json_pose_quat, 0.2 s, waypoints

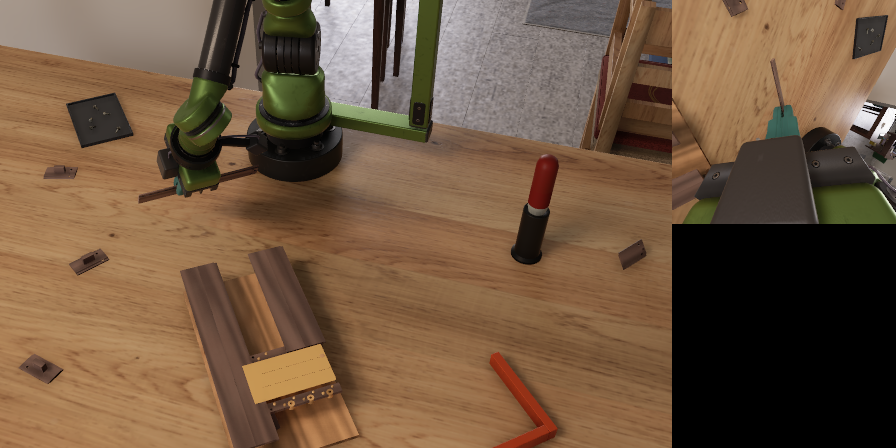R 250 -86 102, -33 -39 -86, -64 -58 51, 2. Camera 1050 395 856, -70 -21 -68, -29 96 1
{"arm": {"position": [0.250, -0.086, 0.102], "rotation": [0.252, 0.886, -0.382, -0.078], "gripper": 0.002}}

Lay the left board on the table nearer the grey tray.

{"arm": {"position": [0.247, -0.138, 0.097], "rotation": [0.262, 0.896, -0.348, -0.079], "gripper": 0.000}}
